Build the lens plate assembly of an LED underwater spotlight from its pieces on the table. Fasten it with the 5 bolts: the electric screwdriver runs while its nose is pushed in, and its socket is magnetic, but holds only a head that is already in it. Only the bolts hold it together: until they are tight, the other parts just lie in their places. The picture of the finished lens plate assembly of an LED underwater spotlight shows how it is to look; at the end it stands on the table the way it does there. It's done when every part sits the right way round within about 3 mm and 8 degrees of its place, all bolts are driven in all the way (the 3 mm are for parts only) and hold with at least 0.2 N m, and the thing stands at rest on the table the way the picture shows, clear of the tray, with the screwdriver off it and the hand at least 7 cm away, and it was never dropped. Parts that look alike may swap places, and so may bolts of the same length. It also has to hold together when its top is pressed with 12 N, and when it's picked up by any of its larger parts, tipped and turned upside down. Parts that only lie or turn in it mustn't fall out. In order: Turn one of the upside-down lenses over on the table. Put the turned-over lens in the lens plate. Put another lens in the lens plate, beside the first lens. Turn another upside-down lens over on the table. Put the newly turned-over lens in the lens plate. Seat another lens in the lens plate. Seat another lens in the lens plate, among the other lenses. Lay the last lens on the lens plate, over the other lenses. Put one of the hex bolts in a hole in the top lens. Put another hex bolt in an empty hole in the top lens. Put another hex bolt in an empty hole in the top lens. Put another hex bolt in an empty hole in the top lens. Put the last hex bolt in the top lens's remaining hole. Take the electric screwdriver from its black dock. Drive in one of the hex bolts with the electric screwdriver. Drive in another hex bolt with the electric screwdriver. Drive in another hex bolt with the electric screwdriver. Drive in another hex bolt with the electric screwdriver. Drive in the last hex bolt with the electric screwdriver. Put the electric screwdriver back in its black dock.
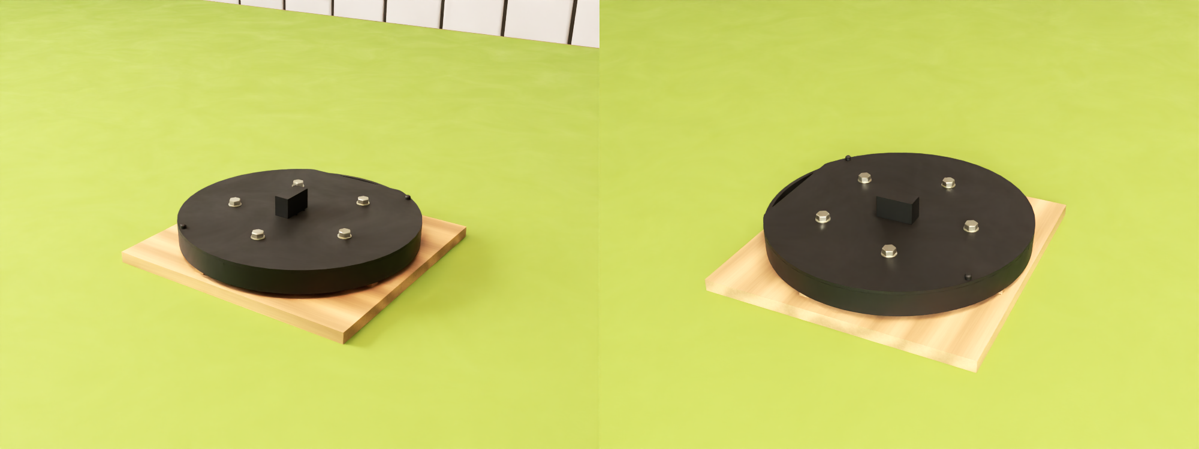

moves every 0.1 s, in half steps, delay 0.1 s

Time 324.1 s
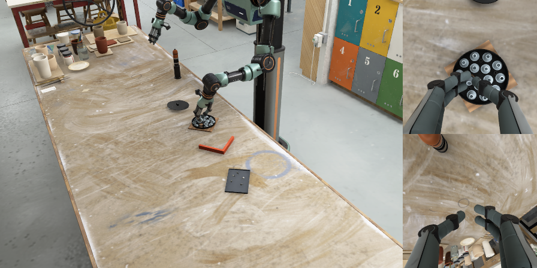C535 R411712818463593493464478409016t500483646i512516647m488516647e483699867 L482763668474594521579508561004t500512645i512494646m488489647e565705699

hold
hold
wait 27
L502500501
L502504501
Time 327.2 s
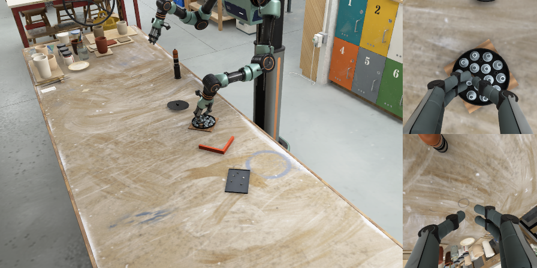C535 R411712818463593493464478409016t500483646i512516647m488516647e483699867 L482764668474594521579508561004t500512645i512494646m488489647e565705699

L504508501500498500500
L504512499
L504514499
L502510501
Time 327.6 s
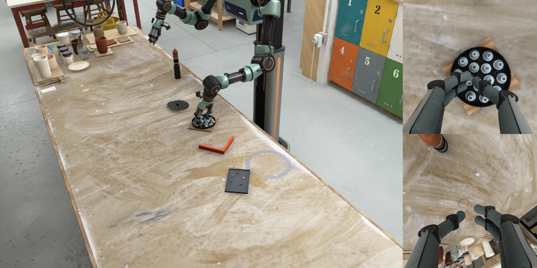C535 R411712818463593493464478409016t500483646i512516647m488516647e483699867 L483766668474594521579508561004t500512645i512494646m488489647e565705700

L500506500
L500504500
L502502501
hold
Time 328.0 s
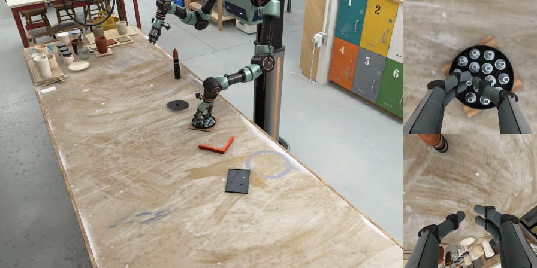C535 R411712818463593493464478409016t500483646i512516647m488516647e483699867 L482768668474594521579508561004t500512645i512494646m488489647e564705700

hold
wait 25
L503500499
hold
L503500499
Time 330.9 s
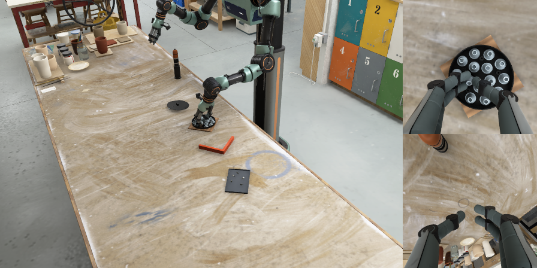C535 R411712818463593493464478409016t500483646i512516647m488516647e483699867 L483768668474594521579508561004t500512645i512494646m488489647e565705700

L502500501
L502502501
hold
L502502501
hold
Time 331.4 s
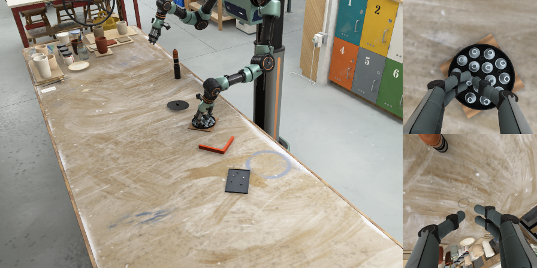C535 R411712818463593493464478409016t500483646i512516647m488516647e483699867 L483769668474594521579508561004t500512645i512494646m488489647e565705700

L502500501
L502500501
hold
Lt500499500m500502499
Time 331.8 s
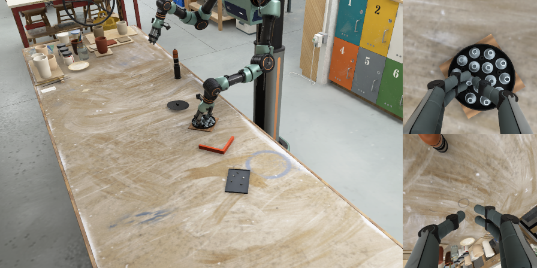C535 R411712818463593493464478409016t500483646i512516647m488516647e483699867 L483769668474594521579508561004t500512645i512494646m488489647e564705700

Lt500499500m500501500
Lt500501500i500499500m500499500
Lt500503500i500497500m500497500
Lt500504500i500495500m500496500
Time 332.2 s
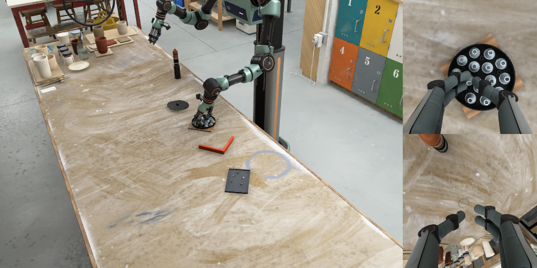C535 R411712818463593493464478409016t500483646i512516647m488516647e483699867 L483769668474594521579508561005t500513645i512493646m488488647e564705700

L502500501t500505500i500495500m500495500
Lt500503500i500496500m500496500
Lt500501500i500495500
Lt500499500
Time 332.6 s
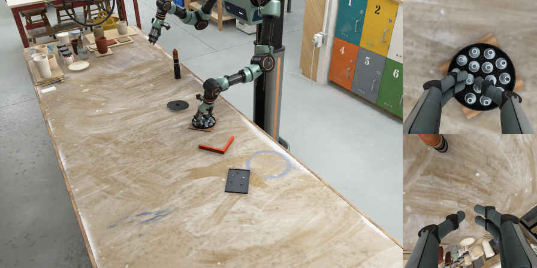C535 R411712818463593493464478409016t500483646i512516647m488516647e483699867 L483769668474594521579508561015t500517645i512488646m488483647e564705700

Lt500499500
hold
Lm500501499
Lt500501500
Li500499500
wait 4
L502496501
L502492501
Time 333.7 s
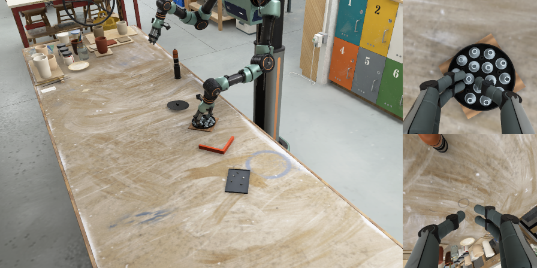C535 R411712818463593493464478409016t500483646i512516647m488516647e483699867 L483769668474594521579508561016t500517645i512484646m488484646e564705700

L502488501
L500488500498500499500
L499488502495500496500
L497488503488500492500
